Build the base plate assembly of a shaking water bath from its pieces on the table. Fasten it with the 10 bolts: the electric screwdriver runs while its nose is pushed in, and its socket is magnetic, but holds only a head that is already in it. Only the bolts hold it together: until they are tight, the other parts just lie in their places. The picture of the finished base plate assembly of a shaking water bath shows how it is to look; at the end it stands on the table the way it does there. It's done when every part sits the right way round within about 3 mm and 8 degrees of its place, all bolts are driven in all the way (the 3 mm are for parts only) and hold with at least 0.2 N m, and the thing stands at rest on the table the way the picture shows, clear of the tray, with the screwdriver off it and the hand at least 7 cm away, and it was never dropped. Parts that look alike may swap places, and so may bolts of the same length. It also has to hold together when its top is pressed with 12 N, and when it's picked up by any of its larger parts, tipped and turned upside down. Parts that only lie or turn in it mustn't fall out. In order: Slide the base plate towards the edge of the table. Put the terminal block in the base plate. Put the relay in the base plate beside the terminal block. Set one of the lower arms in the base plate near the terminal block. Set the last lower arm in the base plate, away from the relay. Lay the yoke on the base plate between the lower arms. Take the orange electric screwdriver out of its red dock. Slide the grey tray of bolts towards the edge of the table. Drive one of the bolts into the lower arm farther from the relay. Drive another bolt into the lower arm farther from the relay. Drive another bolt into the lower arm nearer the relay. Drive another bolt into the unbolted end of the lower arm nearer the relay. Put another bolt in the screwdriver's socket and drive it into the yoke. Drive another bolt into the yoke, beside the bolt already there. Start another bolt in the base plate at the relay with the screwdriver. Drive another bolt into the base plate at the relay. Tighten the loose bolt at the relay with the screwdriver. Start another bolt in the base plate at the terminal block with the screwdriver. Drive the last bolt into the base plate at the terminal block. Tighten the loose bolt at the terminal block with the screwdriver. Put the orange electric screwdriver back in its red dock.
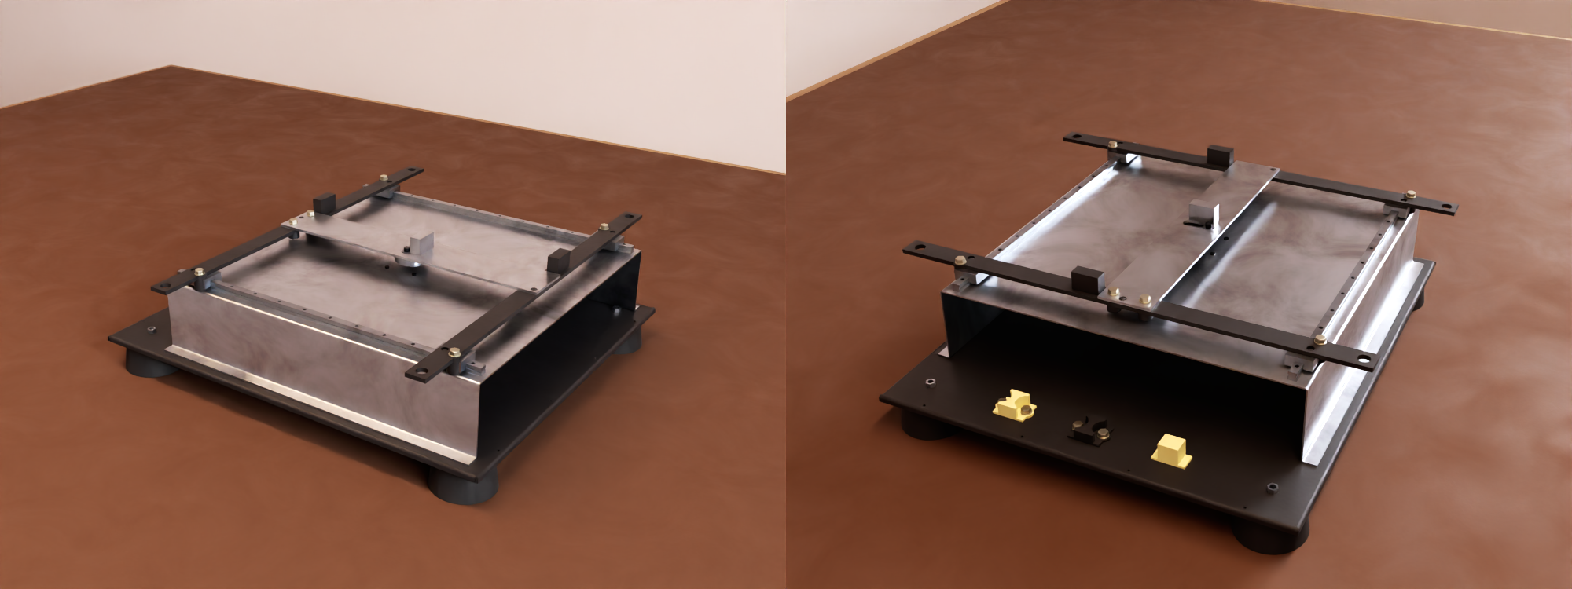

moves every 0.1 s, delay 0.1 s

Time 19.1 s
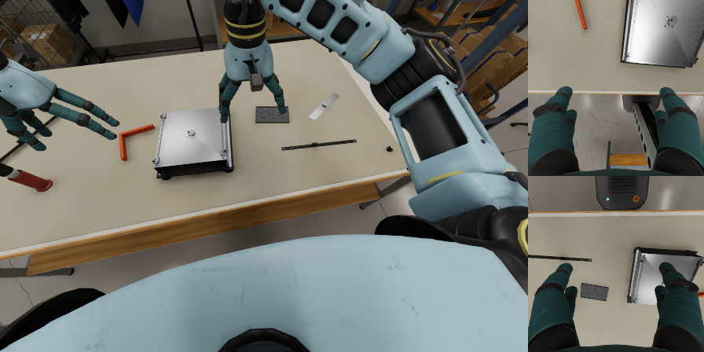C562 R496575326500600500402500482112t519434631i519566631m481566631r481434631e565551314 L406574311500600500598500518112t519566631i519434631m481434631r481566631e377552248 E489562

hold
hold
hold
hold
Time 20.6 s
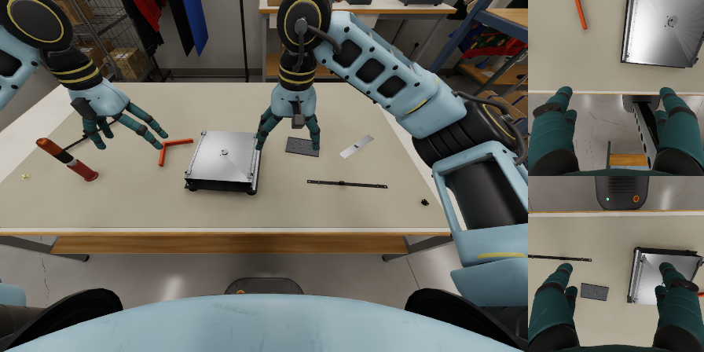C556 R514578324500600500400500501112t519434631i519566631m481566631r481434631e579554299 L423577325500600500600500499112t519566631i519434631m481434631r481566631e382555269 E500555

hold
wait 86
E510498
E535495
E568490
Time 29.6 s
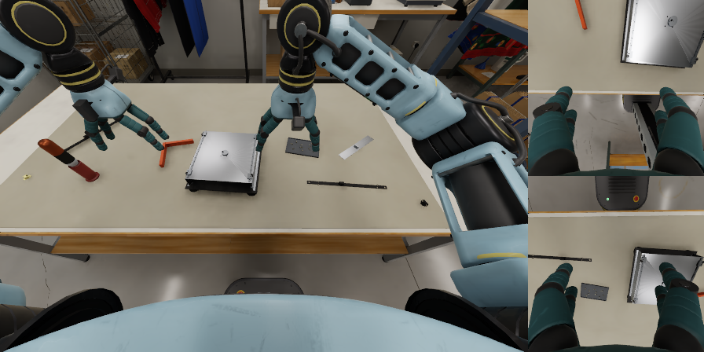C556 R515578324500600500400500502112t519434631i519566631m481566631r481434631e580554298 L423578326500600500600500498112t519566631i519434631m481434631r481566631e382555270 E500555

E597486
E610484
E603485
E577489
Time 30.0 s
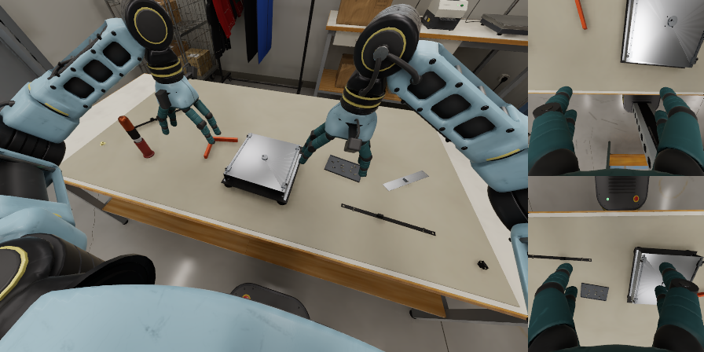C553 R545579313500600500406500535112t519434631i519566631m481566631r481434631e598555267 L459579345500600500594500466112t519566631i519434631m481434631r481566631e402556306 E520552

hold
hold
hold
hold
